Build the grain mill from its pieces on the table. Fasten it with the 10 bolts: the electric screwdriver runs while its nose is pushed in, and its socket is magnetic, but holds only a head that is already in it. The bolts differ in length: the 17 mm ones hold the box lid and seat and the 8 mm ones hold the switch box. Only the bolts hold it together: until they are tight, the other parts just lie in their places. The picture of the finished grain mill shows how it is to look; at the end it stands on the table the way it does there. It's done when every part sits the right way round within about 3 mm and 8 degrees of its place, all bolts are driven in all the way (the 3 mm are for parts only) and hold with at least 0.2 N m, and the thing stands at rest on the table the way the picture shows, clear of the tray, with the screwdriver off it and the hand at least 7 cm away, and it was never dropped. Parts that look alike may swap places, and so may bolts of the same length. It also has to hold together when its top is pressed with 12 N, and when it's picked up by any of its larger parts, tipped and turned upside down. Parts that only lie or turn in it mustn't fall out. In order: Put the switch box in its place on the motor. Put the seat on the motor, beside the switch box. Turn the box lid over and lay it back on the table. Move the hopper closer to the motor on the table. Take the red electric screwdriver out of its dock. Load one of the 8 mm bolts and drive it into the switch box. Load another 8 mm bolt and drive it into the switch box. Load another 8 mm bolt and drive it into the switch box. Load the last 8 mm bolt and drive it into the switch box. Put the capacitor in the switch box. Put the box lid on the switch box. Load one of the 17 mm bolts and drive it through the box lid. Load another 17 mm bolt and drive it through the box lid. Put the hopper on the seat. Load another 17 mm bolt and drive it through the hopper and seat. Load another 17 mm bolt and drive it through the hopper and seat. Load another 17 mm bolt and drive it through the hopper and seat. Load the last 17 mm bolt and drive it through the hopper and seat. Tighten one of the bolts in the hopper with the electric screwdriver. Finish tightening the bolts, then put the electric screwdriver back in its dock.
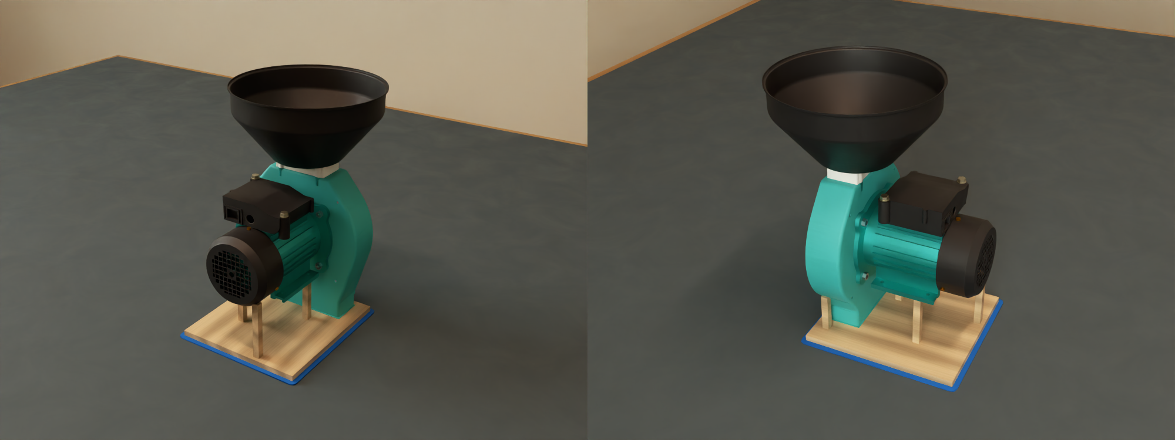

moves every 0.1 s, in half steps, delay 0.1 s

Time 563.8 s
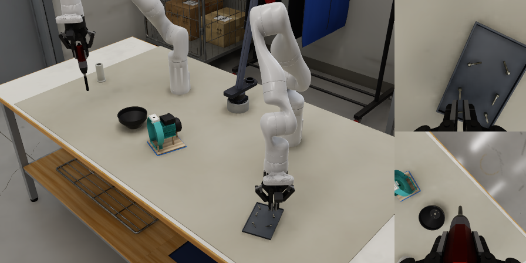C533 R384679661502600499400502502030e424620724 L553768538500600501400500502006e549625589

L500522500
L500518500499500501500
L501514501
L501510501
L500506500500500500494
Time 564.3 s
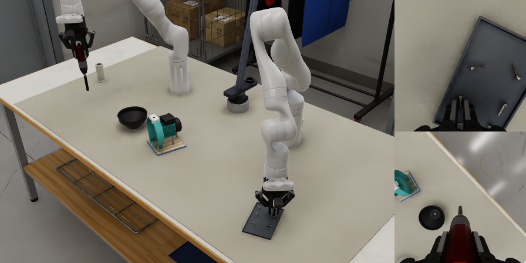C533 R384679661502600499400502502030e424620724 L553773538500600501400500502006e549628585

hold
hold
hold
hold
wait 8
Le517498494
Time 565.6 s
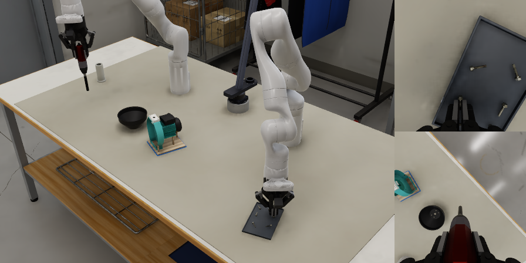C533 R384679661502600499400502502030e424620724 L553773538500600501400500502002e549628585

hold
hold
hold
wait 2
R503498500 L500502500
R510500496500496500500 L500496500
